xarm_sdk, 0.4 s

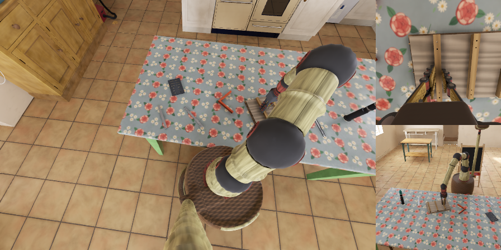R 343 -475 806, 1 0 -100, -9 -100 0, 16. Base. Camera 31 167 1658, 38 -13 -91, -31 -95 0
arm.set_servo_cartesian([343.3, -474.8, 806.5, 180.0, -0.3, -4.9])
arm.set_gripper_position(104)
base.move(0.0, 0.0, 0.0)

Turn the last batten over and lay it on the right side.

arm.set_servo_cartesian([342.9, -473.9, 803.7, 180.0, -0.3, -4.9])
arm.set_gripper_position(0)
base.move(0.0, 0.1, 0.0)
